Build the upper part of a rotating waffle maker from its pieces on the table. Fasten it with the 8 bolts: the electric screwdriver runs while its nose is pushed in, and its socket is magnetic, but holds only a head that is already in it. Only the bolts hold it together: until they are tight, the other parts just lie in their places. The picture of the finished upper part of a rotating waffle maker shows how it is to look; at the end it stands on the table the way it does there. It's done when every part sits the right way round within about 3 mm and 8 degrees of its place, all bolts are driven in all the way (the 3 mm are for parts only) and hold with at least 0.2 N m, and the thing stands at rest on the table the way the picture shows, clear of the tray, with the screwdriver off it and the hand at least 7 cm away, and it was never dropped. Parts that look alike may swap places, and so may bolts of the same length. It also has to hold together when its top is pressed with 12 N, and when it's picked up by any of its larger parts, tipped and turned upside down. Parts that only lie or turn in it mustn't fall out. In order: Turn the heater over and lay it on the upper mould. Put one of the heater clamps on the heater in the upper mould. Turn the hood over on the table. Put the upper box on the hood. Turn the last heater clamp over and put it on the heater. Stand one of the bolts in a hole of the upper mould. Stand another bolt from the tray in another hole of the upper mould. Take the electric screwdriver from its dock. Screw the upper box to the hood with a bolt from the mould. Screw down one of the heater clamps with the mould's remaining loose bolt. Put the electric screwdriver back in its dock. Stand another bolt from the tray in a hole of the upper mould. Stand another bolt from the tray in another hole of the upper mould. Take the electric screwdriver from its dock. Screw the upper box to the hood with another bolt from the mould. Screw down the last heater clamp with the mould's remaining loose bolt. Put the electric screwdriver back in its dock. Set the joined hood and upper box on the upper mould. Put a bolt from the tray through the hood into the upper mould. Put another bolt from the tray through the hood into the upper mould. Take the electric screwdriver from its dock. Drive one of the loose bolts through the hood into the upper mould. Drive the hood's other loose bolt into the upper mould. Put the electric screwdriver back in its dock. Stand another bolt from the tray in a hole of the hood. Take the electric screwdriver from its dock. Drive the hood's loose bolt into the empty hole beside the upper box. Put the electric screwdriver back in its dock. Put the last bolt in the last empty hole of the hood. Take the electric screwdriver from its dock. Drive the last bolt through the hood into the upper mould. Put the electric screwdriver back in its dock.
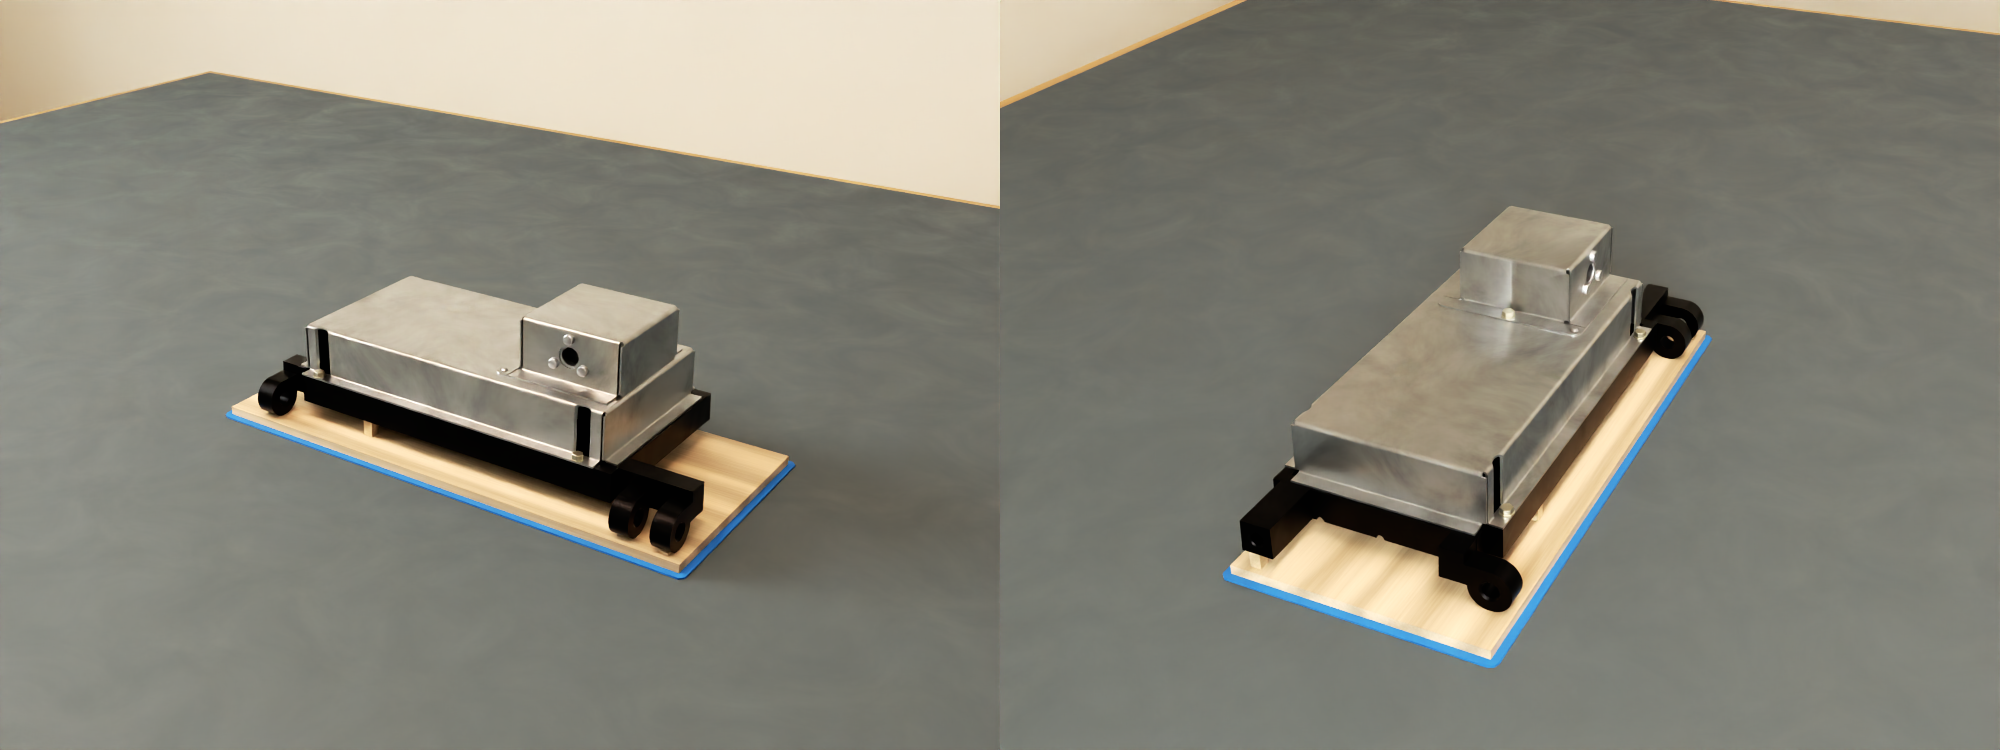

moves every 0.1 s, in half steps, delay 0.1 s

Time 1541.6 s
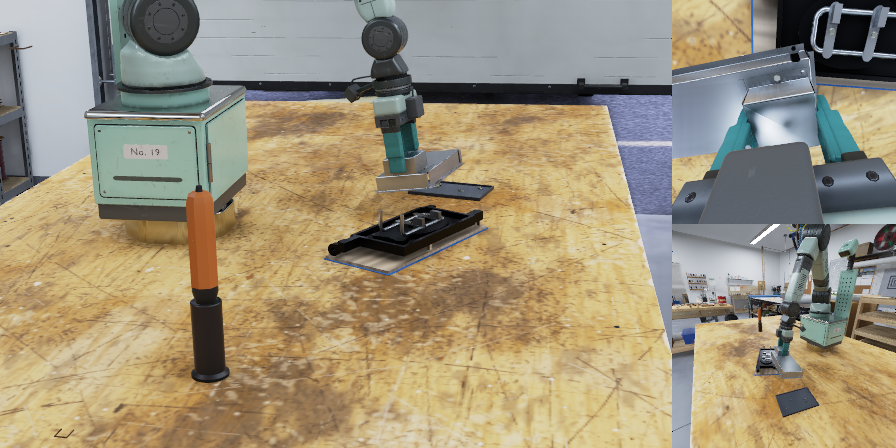C518 R530623700513599493456499410059e491489711

R485484395502518510500
R476484397507518511500
R469484399509518508500e494490422
R468492409509518508500
R469506425509514508500
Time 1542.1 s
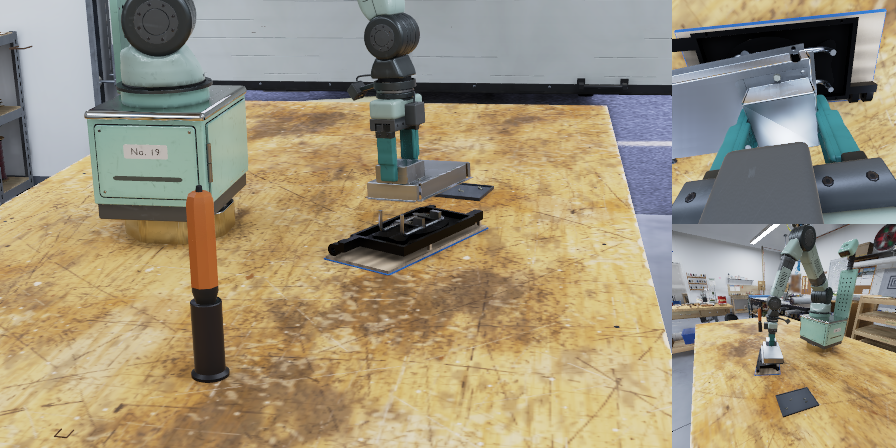C518 R523619671503600497441499420059e490487692

R478524451506510505500
R489538473504506501500
R496540492
R500532497
R502516501
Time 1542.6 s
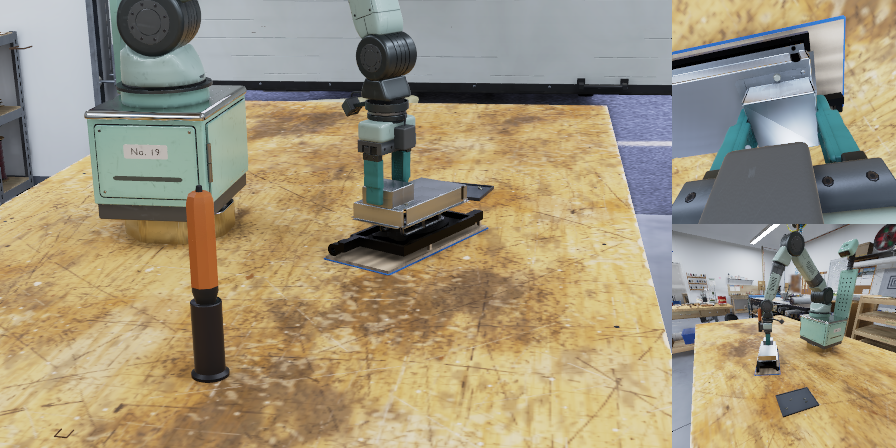C518 R520628664500600500437500423059e495494683

R503504500
hold
hold
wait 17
R500500500
hold
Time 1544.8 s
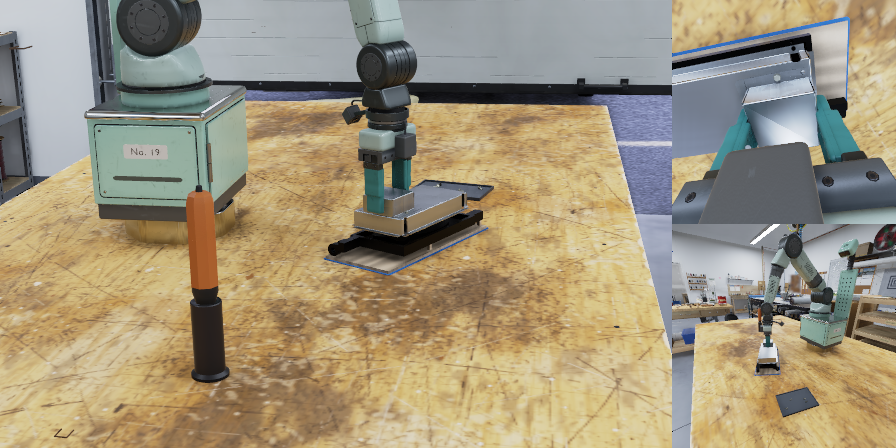C518 R520629664500600500437500423059e495494682

hold
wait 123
R504498498500500500500
R505498497499500502500
R505502497
R501504498
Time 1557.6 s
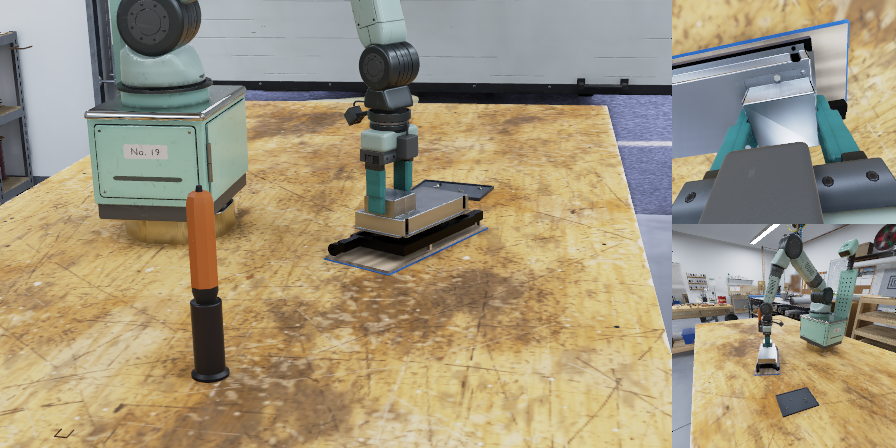C518 R521629663499600499437498423059e496495683

R500506500
R500506500
R500504500
R500502500
hold
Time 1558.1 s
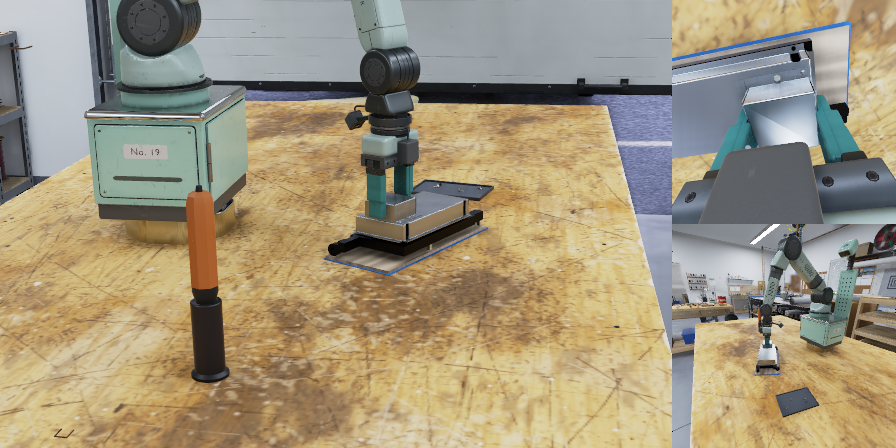C518 R521631663499600499437499422059e497496682

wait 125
R502498501
hold
R502498501
R502498501
hold
hold
hold
hold
hold
hold
hold
hold
hold
hold
hold
hold
hold
hold
hold
hold
hold
hold
hold
hold
hold
hold
R500500500
hold
R500502500
